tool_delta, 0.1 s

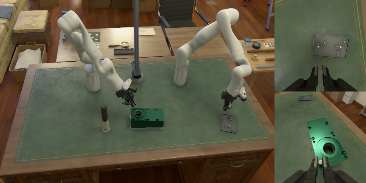R 1 1210 1092, 55 82 -18, -31 0 -95, 11. L 609 1237 1098, -3 100 0, -15 0 -99, 10. Camera 1349, 2 71 70, 100 -2 0

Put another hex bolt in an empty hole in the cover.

R500500500500500500490 L524497509500515498500
